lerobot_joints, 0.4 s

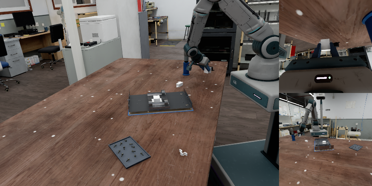R joints 11 39 -29 128 -36 42 -35, 238 -307 53, -61 -36 -71, 51 -86 0, 30. Torso joints 455. Base. Camera 805 971 497, -8 -91 -40, -99 12 -7
{"j1.pos": 10.9, "j2.pos": 38.8, "j3.pos": -29.0, "j4.pos": 128.2, "j5.pos": -36.1, "j6.pos": 41.9, "j7.pos": -35.3, "grip.pos": 27, "t1.pos": 455.0, "forward.pos": 0.0, "left.pos": 0.0, "turn_left.pos": 0.0}

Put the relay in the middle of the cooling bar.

{"j1.pos": 12.8, "j2.pos": 29.8, "j3.pos": -23.5, "j4.pos": 129.3, "j5.pos": -32.3, "j6.pos": 40.7, "j7.pos": -43.7, "grip.pos": 22, "t1.pos": 455.0, "forward.pos": 0.0, "left.pos": 0.0, "turn_left.pos": 0.0}
